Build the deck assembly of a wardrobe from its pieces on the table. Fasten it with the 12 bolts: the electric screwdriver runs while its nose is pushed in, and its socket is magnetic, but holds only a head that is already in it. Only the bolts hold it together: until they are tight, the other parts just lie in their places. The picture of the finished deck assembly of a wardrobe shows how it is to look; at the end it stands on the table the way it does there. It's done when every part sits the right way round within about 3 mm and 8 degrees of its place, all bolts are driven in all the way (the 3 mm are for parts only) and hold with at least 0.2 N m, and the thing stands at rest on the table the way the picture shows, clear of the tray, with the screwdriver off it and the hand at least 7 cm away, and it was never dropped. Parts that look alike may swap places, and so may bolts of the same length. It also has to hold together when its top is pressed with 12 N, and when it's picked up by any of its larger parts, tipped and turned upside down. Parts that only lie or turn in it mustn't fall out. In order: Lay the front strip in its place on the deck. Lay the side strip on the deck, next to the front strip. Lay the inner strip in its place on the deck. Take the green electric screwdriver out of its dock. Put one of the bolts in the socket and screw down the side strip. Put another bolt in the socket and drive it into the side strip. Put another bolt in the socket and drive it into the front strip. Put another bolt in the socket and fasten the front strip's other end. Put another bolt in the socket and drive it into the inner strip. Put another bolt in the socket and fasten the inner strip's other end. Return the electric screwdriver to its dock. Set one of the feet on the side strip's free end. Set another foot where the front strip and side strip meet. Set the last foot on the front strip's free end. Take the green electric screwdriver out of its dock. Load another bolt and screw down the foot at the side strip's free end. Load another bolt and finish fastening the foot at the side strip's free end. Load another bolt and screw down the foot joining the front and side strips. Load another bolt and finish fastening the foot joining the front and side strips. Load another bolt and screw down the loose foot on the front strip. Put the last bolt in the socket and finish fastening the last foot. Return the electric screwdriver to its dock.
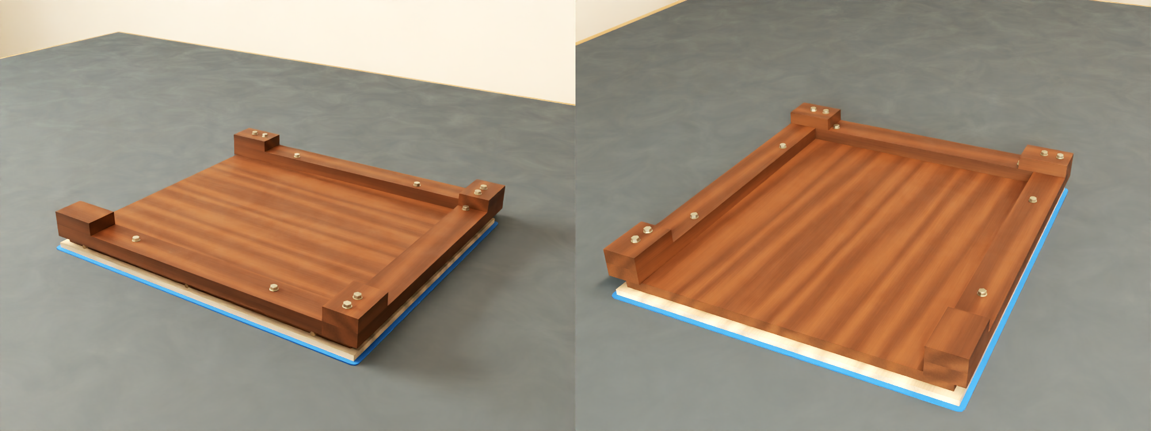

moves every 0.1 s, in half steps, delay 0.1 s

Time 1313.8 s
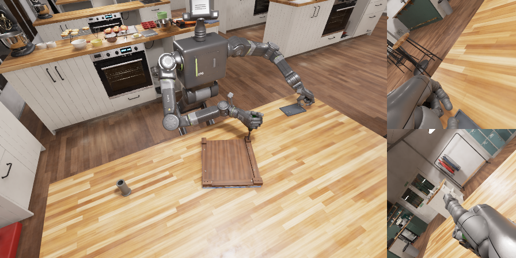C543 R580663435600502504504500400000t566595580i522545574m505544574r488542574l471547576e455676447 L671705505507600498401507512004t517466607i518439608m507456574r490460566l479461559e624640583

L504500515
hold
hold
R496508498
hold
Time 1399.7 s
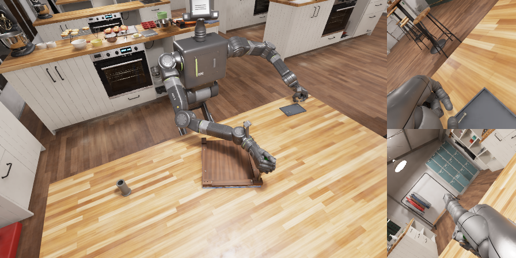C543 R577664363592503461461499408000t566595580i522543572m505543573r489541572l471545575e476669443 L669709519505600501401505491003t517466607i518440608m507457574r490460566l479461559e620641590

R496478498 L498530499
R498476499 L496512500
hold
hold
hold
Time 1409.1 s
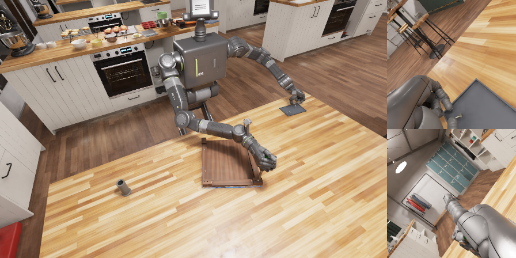C543 R577661363592502461461499408000t565595580i522543572m505543573r489541572l471545575e476668443 L665713518510600501401510494003t517467606i518440608m507457574r490460566l479461559e614651592

L497510501
hold
hold
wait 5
L498500499
hold
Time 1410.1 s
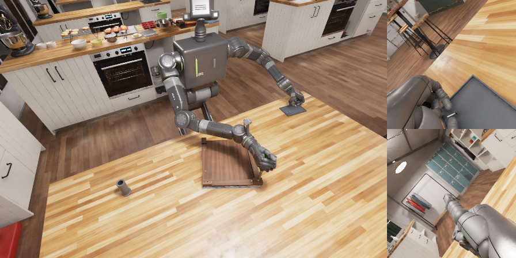C543 R577661363592502461461499408000t565595580i522543572m505543573r489541572l471545575e476668443 L665716518510599501401510494003t517467606i518440608m507457574r490460566l479461559e613653591

L500502500
hold
Lt501499500i500501500
hold
L499502502t501497499i501503499m500500499r500500498l500500499
Lt501494498i501505498m500500497r500500497l500500497
Li501506497l501500497
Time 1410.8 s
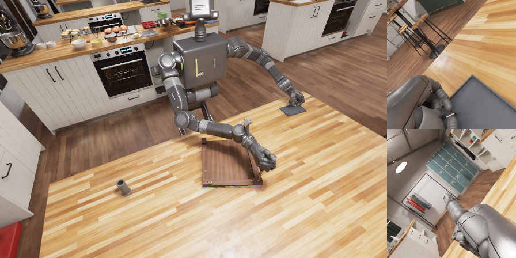C543 R577661363592502461461499408000t565595580i522543572m505543573r489541572l471545575e476668443 L666716518510600501401510495002t518465605i518441607m507457574r490460566l479461559e613653591

Li500504498m500500497r500500497
Lt500497499i500503499m500500497r500500497l501499497
Lm500500497
L497500501t500498500m500500497r500500497
Lt500497500i500503500m500500497r500500497l500500498
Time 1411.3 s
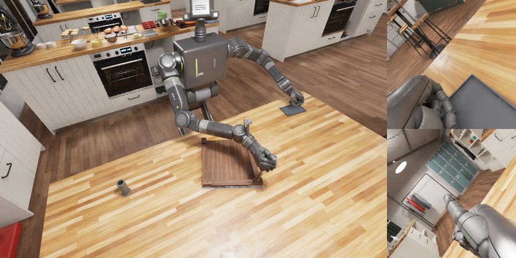C543 R577661363592502461461499408000t565595580i522543572m505543573r489541572l471545575e476668443 L666717518510600501401510495000t518460604i519446605m507457569r490460561l479460555e613653591

Lt500498500i500502500m500500497l500500498
Lt500500501i500501501m500500497r500499498
Li500501500m500499498l500499499
L497502501t500499500m500499500r499498500
Lm500499501l500499501
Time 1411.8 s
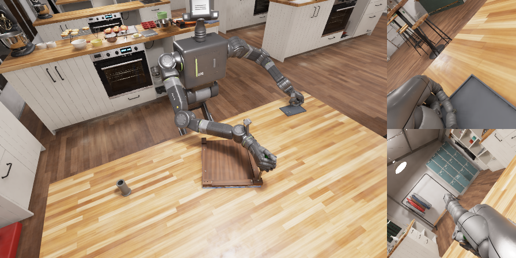C543 R577661363592502461461499408000t565595580i522543572m505543573r489541572l471545575e476668443 L666717518510599500401510494000t518460604i519446606m507457564r490459558l479460552e613653591

Li501502499m500500502r500499501
Lm500500502r500500501l500500502
Lr500500501
Lm500500501l500501501
Lt500498500i500503499
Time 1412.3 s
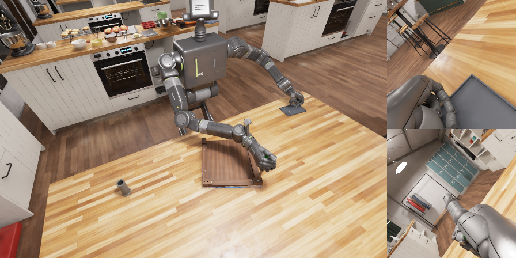C543 R577661363592502461461499408000t565595580i522543572m505543573r489541572l471545575e476668443 L666717518510599501401510494000t518459604i520446606m507456566r490458559l479459554e613653591

Ll500500499
Lt500497499i500504498m500500499r500500499
L499500502m500500498r500500498l500499498
Lr500499498
Lt500499501i500502499
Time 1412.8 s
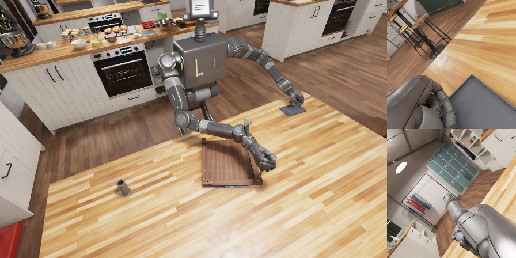C543 R577661363592502461461499408000t565595580i522543572m505543573r489541572l471545575e476668443 L666717518510599500401510495000t518459604i519446606m507456566r490458559l478459553e613653591

Lm500500501r500500501l501500501
Le359682453
Lm500500502r500501502l501501502
L493502506500498500500t501498499i501504498
L491498505t501497499
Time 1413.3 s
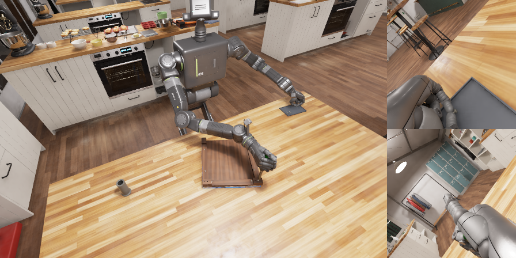C543 R577661363592502461461499408000t565595580i522543572m505543573r489541572l471545575e476668443 L666716518510599500401510495000t518460606i519446607m507456566r490458559l479459553e602669588

L497484501t500498500
L499472502t500498499i500503499
L500462500t500497498i500504498
L498464499t500496498m500500499r500500499l500500499
L498476499t500495497i501505497r500499498l500499499
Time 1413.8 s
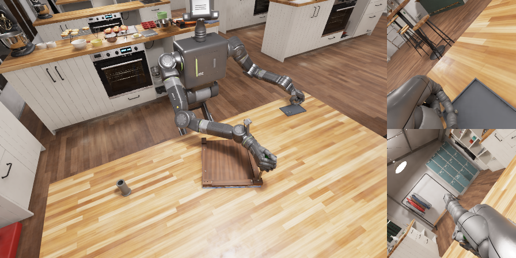C543 R577661363592502461461499408000t565595580i522543572m505543573r489541572l471545575e476668443 L666712518511599500401511494000t518460606i519447607m507456567r490458560l479460554e596675585

Lt500494497m500499498l500499498
Li501506497m500499498r500499498
Lm500499498r500499498l500499498
Lm500500498
Lt501493496
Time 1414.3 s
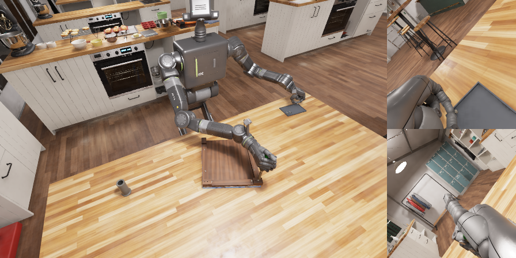C543 R577661363592502461461499408000t565595580i522543572m505543573r489541572l471545575e476668443 L666710518511599500401511494000t518460606i519447607m507455565r490457557l479459552e597675585

hold
hold
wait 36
R497494501 L496494498
R497488501 L493488497499502502500
R496476505 L485482489496504505500
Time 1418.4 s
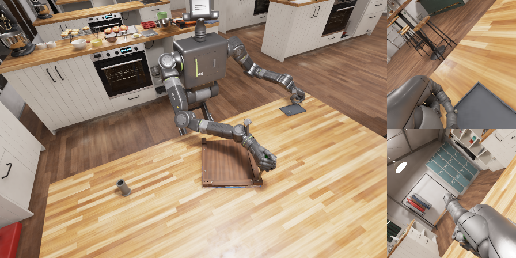C543 R577661363592502461461499408000t565595580i522543572m505543573r489541572l471545575e476668443 L666710518511599500401511494000t518460606i519447607m507455563r490457556l478458551e597675585

R493462510 L475476482492506507500e505494503
R487448518500504500500 L461472469488510512500
R480434528500506500500 L449468457484514517500
R474422538499506502500 L439468446480518519500
R468414547499508502500e475492486 L431470435477522522500
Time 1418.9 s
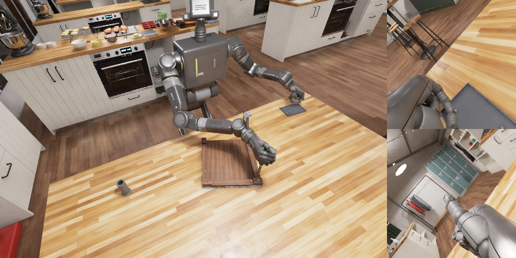C543 R575651366591501459459499409000t565595580i522543572m505542573r489541572l471545575e473667441 L659705512503600493400503500000t518460606i519447607m507455563r490457556l478458551e598674585

R465408552499508502500 L426472431475524526500
R465404557500510500500 L422474431474524528500
R467404557500510500500 L423474434475522526500e496514480
R468404556500510500500 L421476433473522525500
R468406556500510500500 L421474433473524525500
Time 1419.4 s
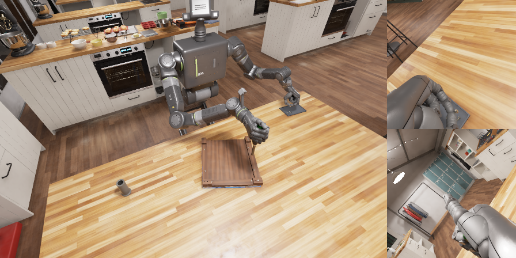C543 R567631378588502452452499412000t565595580i522543572m505542573r489541572l471545575e469666439 L641698496480595475403485520000t518460606i519447607m507455563r490457556l478458551e597678581

R468408556500510500500e519476487 L420472430472524527500
R468410556500510500500 L421470428475524526500
R469412554499508502500 L420474430475524526500
R473420549500508500500 L421478433475524526500
R475430544500508500500 L419480432472524527500
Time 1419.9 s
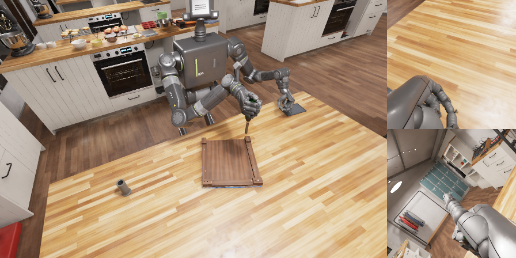C543 R560610391584502446446499416000t565595580i522543572m505542573r489541572l471545575e474661436 L621692479455581463414472542000t518460606i519447607m507455563r490457556l478458551e595682573

R480448535500506500500 L420478430473522525500
R484464526 L422478429475522526500
R489478515500502500500 L423476427475522526500
L420476426474524528500
R497494501 L419478428473524525500
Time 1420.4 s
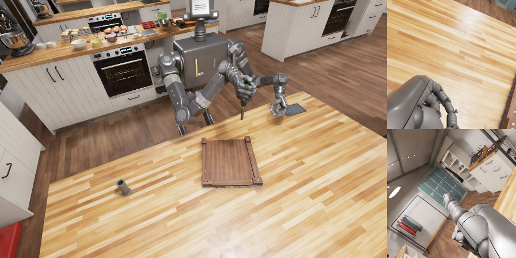C543 R556599399582502442442499418000t565595580i522543572m505542573r489540572l471545575e479656435 L602686462432560459431466564000t518460606i519447607m507455563r490457556l478458551e591687562

L418478429473522525500
L420478430475522526500
L420478430475522526500
L419478428473522525500
L421480427473522525500e456512427
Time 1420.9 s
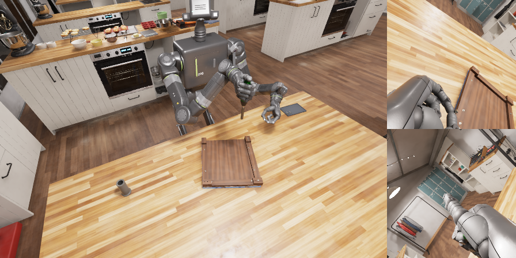C543 R556599399581501442442499419000t565595580i522543572m505542573r489540572l471545575e479656435 L582681445414535464452469582000t518460606i519447607m507455563r490457556l478458551e584692548

L422478425475522526500e469506429
Re498494495 L421478422475524526500e495494438
L419478423473522525500e516486446
L418480425473522525500e520480443
L419482428476522524500e512478435
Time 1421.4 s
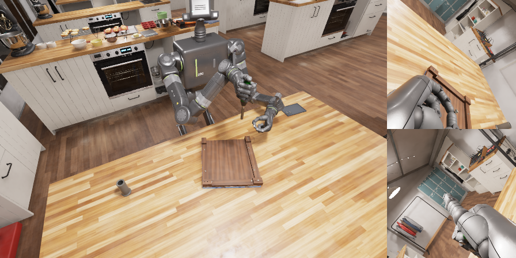C543 R556598399581501442442499419000t565595580i522543572m505542573r489540572l471545575e479655435 L563675427403509477476481595000t518460606i519447607m507455563r490457556l478458551e580692532

L420480430476522524500e506474426
L426482435478518523500e499474425
L437484445483514518500e492474430
L453486459487512514500
L467488472489508510500
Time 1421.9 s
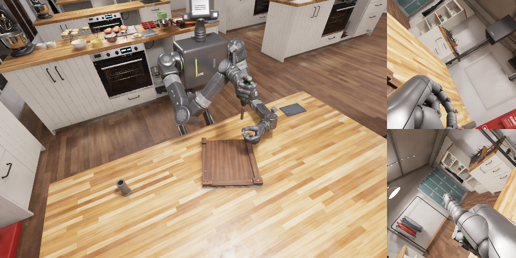C543 R556599399581501442442499419000t565595580i522543572m505542573r489540572l471545575e479655435 L545671412401487494495496600000t518459606i519447607m507455563r490457556l478458551e581686515

L479492484493506506500
L488496492497502503500
hold
hold
L501498503
